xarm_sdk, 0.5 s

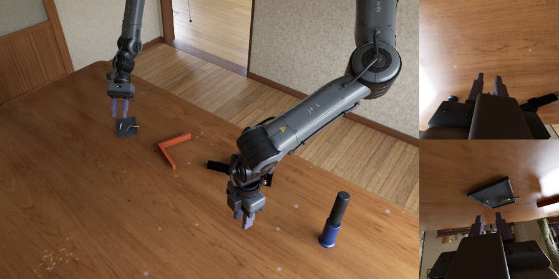R 377 -438 816, 61 42 -67, -57 82 0, 30. L 511 246 879, 0 0 -100, -29 -96 1, 27. Base. Camera 1004 537 1664, -58 -48 -66, -63 77 0
right.set_servo_cartesian([376.5, -437.5, 816.2, -179.9, 48.1, -145.3])
right.set_gripper_position(271)
left.set_servo_cartesian([511.1, 245.7, 878.8, 179.7, 0.1, -16.7])
left.set_gripper_position(241)
base.move(0.0, 0.0, 0.0)

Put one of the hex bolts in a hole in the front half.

right.set_servo_cartesian([375.1, -435.9, 789.8, -179.8, 48.1, -144.5])
right.set_gripper_position(136)
left.set_servo_cartesian([511.3, 245.4, 879.0, 179.7, 0.1, -16.7])
